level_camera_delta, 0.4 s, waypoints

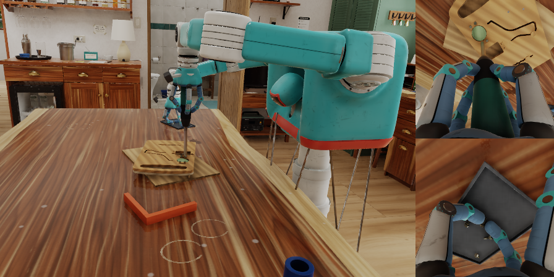R -140 404 1487, 2 100 -2, 86 0 51, 6, tips 0 -10 110, 94 0 110, 0 10 110, -95 0 110. L -54 218 974, -1 100 5, -98 0 -19, 21, tips 0 18 122, 17 0 122, 0 -16 122, -18 0 123. Base. Camera 1166, 1 30 95, 100 -5 0

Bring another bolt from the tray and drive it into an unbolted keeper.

R500503501500500500494t500504501i502500498m500496501r499500499 L500499500500500500485t500474483i466500475m501535472r539500462 B500500500
